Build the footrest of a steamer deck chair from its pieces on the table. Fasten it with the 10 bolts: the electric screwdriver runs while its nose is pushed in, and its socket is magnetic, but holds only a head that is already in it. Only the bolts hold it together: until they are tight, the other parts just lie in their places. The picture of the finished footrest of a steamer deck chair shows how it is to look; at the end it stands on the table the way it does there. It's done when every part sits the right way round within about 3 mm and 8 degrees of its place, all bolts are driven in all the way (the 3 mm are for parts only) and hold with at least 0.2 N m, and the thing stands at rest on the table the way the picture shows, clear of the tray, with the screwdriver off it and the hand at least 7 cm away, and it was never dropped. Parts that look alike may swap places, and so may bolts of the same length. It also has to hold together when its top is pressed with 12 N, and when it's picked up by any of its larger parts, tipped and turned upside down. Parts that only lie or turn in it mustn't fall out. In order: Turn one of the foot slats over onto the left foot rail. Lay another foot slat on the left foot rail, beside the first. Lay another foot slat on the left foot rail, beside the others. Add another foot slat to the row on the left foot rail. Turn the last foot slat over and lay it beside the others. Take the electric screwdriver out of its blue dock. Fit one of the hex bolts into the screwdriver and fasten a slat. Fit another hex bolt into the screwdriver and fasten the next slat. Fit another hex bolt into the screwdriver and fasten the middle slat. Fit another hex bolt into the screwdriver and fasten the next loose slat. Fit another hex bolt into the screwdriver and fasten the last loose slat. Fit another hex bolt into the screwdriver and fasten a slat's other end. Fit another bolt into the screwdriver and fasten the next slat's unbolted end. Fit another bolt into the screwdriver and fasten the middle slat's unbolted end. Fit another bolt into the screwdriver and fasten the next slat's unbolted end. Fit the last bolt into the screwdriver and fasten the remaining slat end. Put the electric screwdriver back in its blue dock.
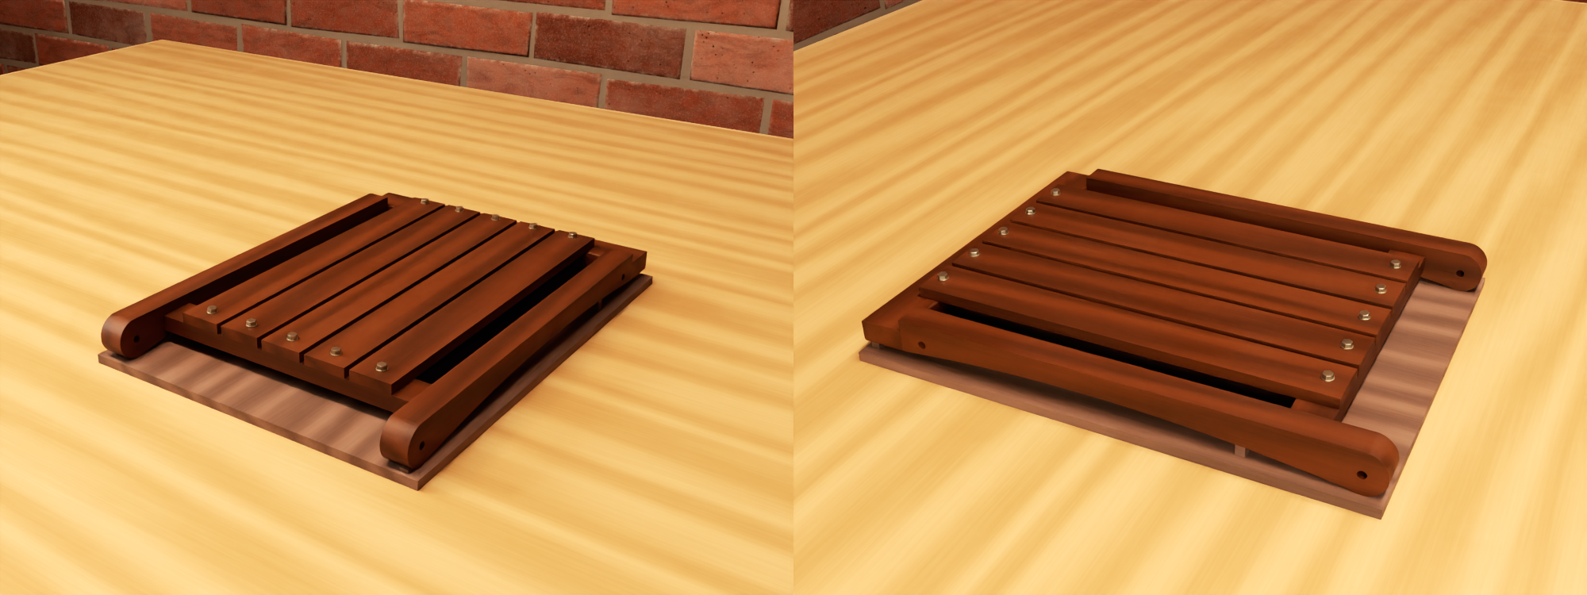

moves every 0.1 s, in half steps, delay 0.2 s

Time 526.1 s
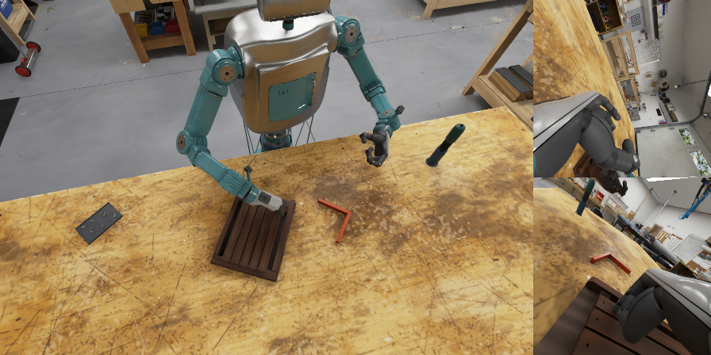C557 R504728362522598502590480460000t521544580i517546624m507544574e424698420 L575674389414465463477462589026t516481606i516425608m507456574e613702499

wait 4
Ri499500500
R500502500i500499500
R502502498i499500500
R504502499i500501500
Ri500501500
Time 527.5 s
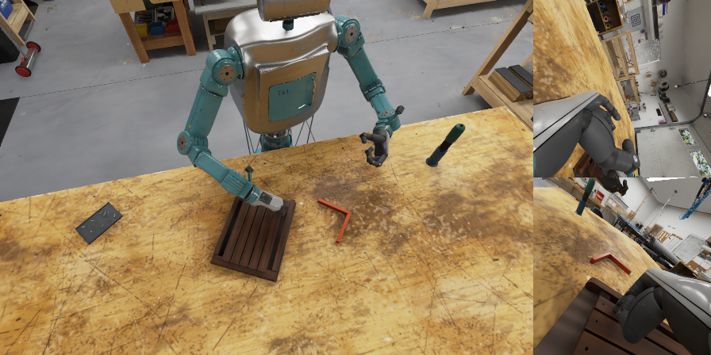C557 R505728362522598501590480460000t521544580i518545624m507544574e425698420 L575674389414465463477462589026t516481606i516425608m507456574e613702499

Ri499504501
Ri499504501
hold
Ri499505502
Re483484491
hold
Ri499505501
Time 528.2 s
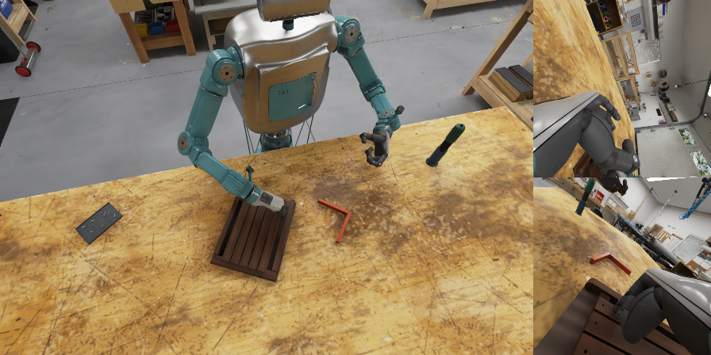C557 R506728362522598501590480460000t521544580i517546624m507544574e424697419 L575674389414465463477462589026t516481606i516425608m507456574e613702499

hold
hold
Ri499505502
Ri499506502
Ri499505501
hold
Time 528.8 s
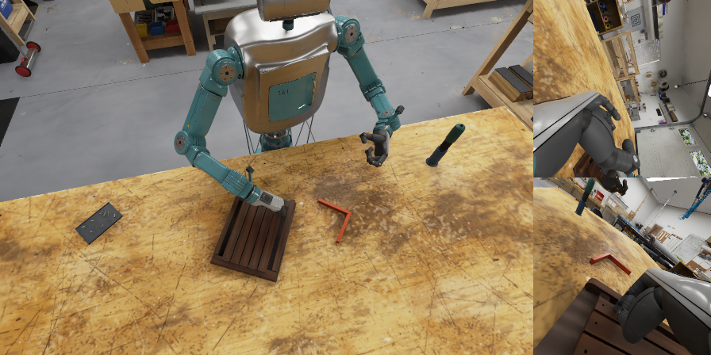C557 R506728362522597501590480460000t521544580i517550625m507544574e423696419 L575674389414465463477462589026t516481606i516425608m507456574e613702499

hold
hold
Ri500501500
Ri500500501
Ri500499500
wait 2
Ri500499500
Ri500498500
hold
Ri500498499
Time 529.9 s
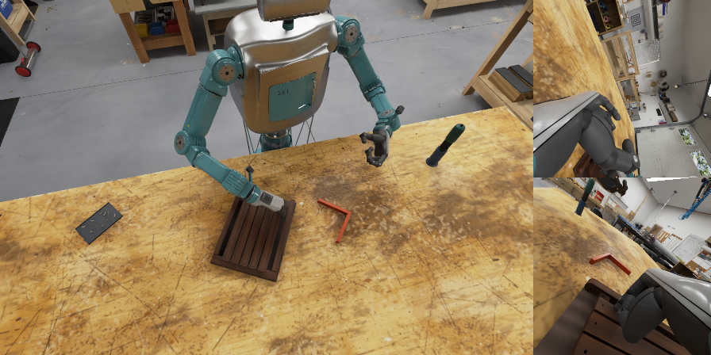C557 R506728362522597501590480460000t521544580i517550625m507544574e423697419 L575674389414465463477462589026t516481606i516425608m507456574e613702499

hold
Ri500499500
Ri500501500
Ri500499500
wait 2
Ri501496498
Ri501495498
hold
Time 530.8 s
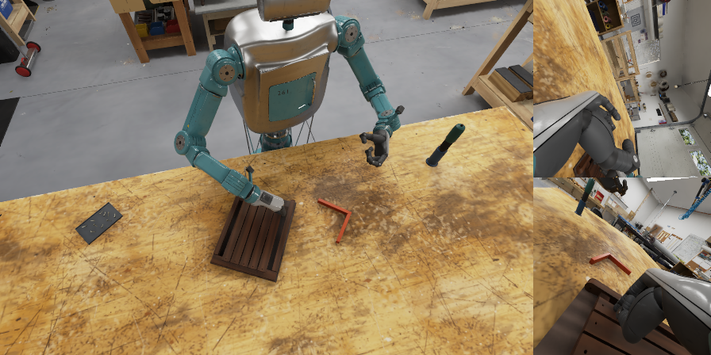C557 R506728362522597501590480460000t521544580i517550625m507544574e423697419 L575674389414465463477462589026t516481606i516425608m507456574e613702499

Ri499500500
Ri500500499
hold
Ri500501500
Ri501496499
Ri501494498
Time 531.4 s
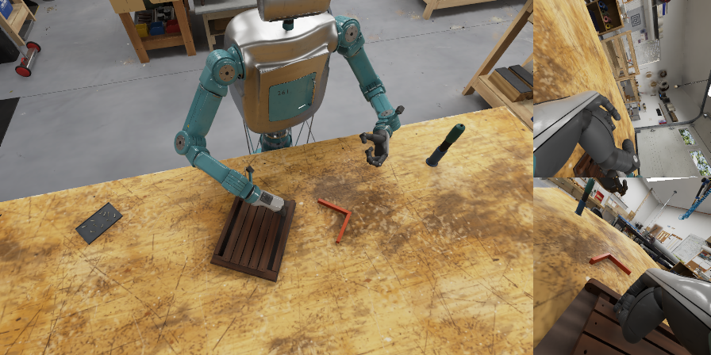C557 R506728362522597501590480460000t521544580i517548624m507544574e423697419 L575674389414465463477462589026t516481606i516425608m507456574e613702499

Ri501493498
Ri500496499
Ri501495498
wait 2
Ri500499499
hold
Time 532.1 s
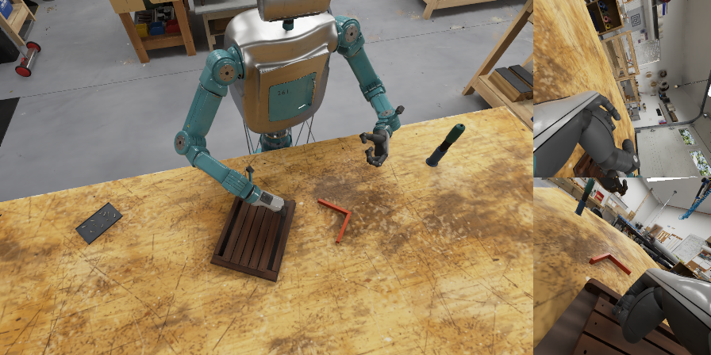C557 R506728362522598501590480460000t521544580i519541621m507544574e423697418 L575674389414465463477462589026t516481606i516425608m507456574e613702499

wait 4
Ri500499499
hold
Ri500498499
hold
Ri500498499
Ri500497499
hold
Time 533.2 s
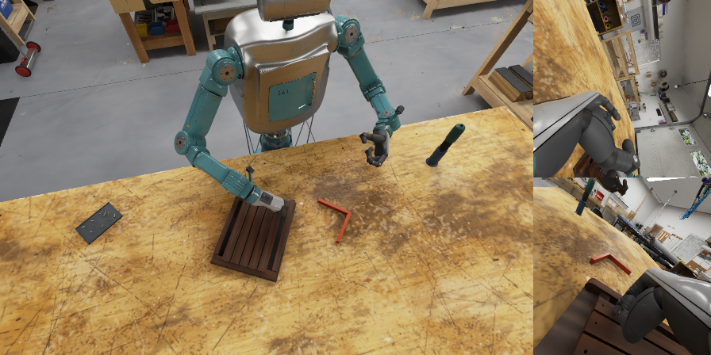C557 R506728362522598501590480460000t521544580i519540620m507544574e423697418 L575674389414465463477462589026t516481606i516425608m507456574e613702499

hold
hold
hold
hold
hold
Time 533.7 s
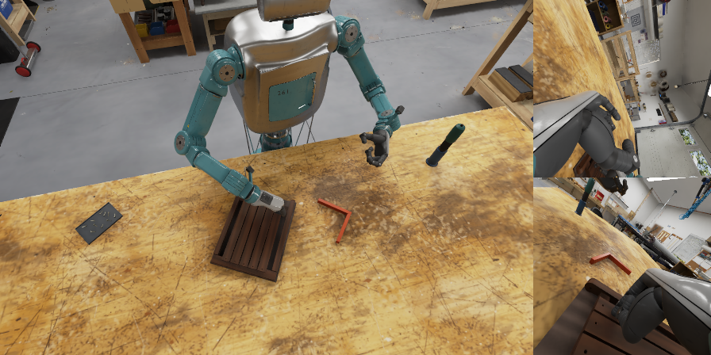C557 R506728362522598501590480460000t521544580i519538620m507544574e423697418 L575674389414465463477462589026t516481606i516425608m507456574e613702499

Ri500500499
Ri500501500
hold
R500502500
hold
R502502498
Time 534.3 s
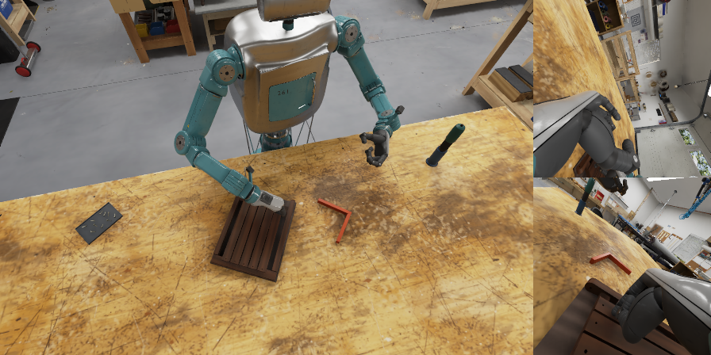C557 R506728362522598501590480460000t521544580i519538620m507544574e423697419 L575674389414465463477462589026t516481606i516425608m507456574e613702499

Ri500500501
hold
R502502500i500501500
Ri500499499
Ri500501500
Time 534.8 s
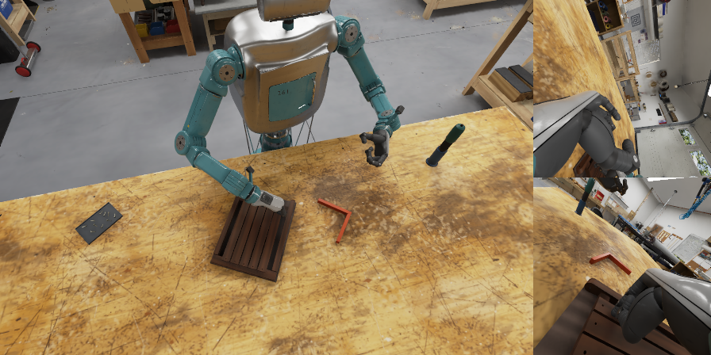C557 R506728361522598502590480460000t521544580i519538620m507544574e424697418 L575674389414465463477462589026t516481606i516425608m507456574e613702499

R502502500i499502501
Ri499503501
hold
hold
Re489488492
hold
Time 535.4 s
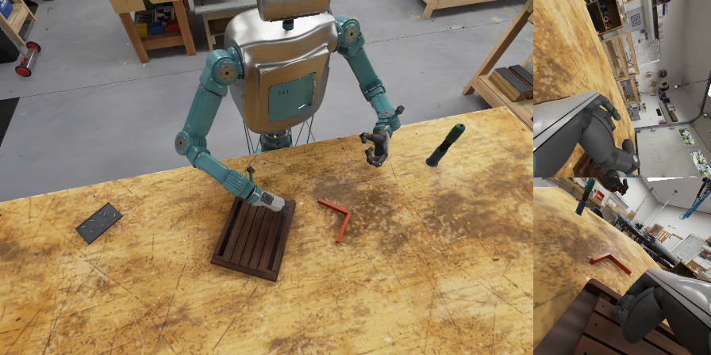C557 R507728362522598502590480460000t521544580i519539620m507544574e424697418 L575674389414465463477462589026t516481606i516425608m507456574e613702499

Ri499501501
Ri500500501
hold
hold
hold
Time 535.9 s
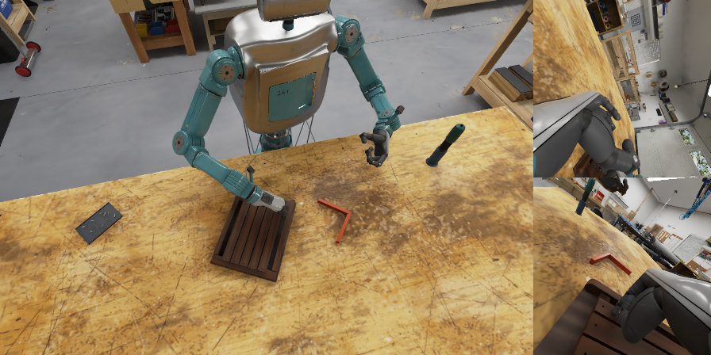C557 R507728362522598501590480460000t521544580i519538620m507544574e423695417 L575674389414465463477462589026t516481606i516425608m507456574e613703499

hold
Ri499502500
Ri499502501
Ri499503501
hold
Ri499503501
hold
hold
hold
hold
hold
Ri499502501
hold
Ri499501501
hold
hold
hold
hold
Ri499502501
Ri499503501
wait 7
Ri499502501
hold
hold
hold
Ri499501501
hold
hold
hold
Ri499502501
Ri499503501
hold
Ri499504501
Ri499504502
hold
Ri499502501
R500502498
hold
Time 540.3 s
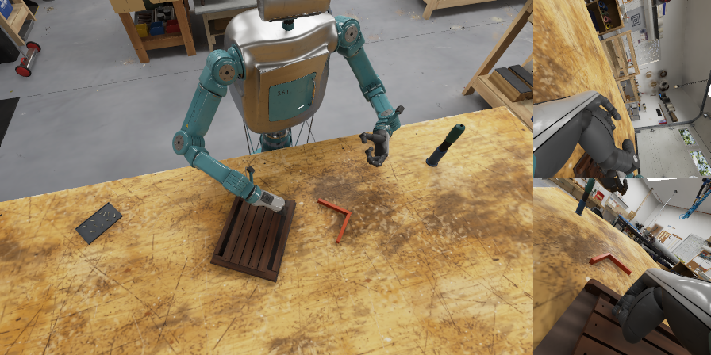C557 R507728361522598501590480460000t521544580i519540621m507544574e422695417 L575674389414465463477462589026t516481606i516425608m507456574e613703499

Ri499501501
hold
Ri499500500
Ri500501500
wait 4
R502502500i499500500
Ri500499500
hold
R502502500
hold
R502502500
hold
Ri499501500
Ri499502501
hold
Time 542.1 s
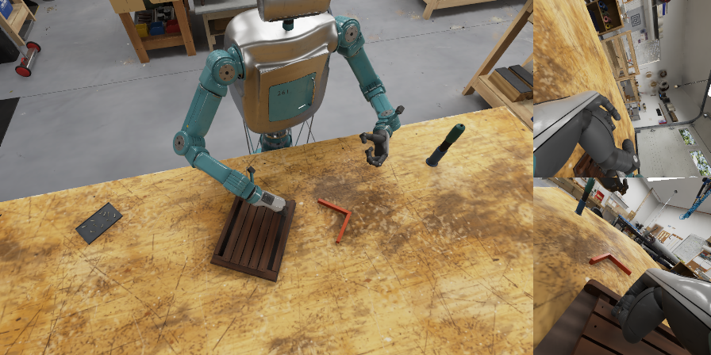C557 R507728361522598501590480460000t521544580i519538620m507544574e423695417 L575674389414465463477462589026t516481606i516425608m507456574e613703499

Ri499503502e491488494
Ri499505502
Ri499506502
Ri499506502
hold
